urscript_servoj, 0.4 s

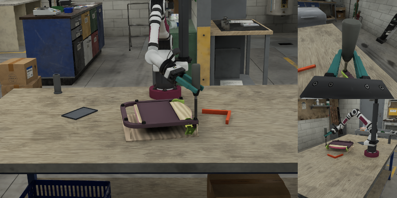R joints 5 44 93 78 60 31, 570 137 198, 54 73 -42, 81 -59 0, 34. Camera 2108 45 635, -95 -6 -29, -5 100 -3
servoj([0.0944, 0.7672, 1.6304, 1.3643, 1.0547, 0.5487])
rq_move(148)

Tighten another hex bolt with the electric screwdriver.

servoj([0.0971, 0.7754, 1.6327, 1.3699, 1.0585, 0.5344])
rq_move(255)
